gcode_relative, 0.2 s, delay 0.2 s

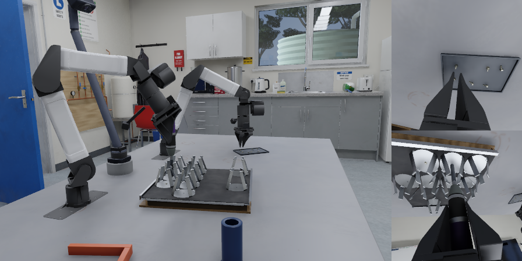R 259 -91 161, 48 25 -84, -46 89 1, 33. L 401 432 35, 3 -8 -100, 90 44 -1, 10. Camera 672 -941 344, -34 93 -16, 94 34 -3

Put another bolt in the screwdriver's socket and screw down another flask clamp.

T1 G91 G1 X-0.2 Y-0.2 Z-0.8 A0.1 B-0.1 C0.0 S22.9
